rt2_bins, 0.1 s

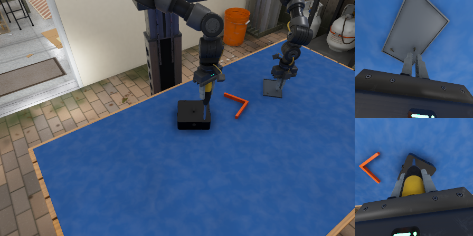R 585 -22 207, -1 0 -100, 34 -94 0, 36. L 477 448 39, 0 0 -100, 21 98 0, 10. Base. Camera 1326 -392 873, -68 22 -70, 33 94 -2

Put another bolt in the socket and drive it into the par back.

0 128 128 127 128 128 128 255 128 128 125 128 128 129 226 128 128 128
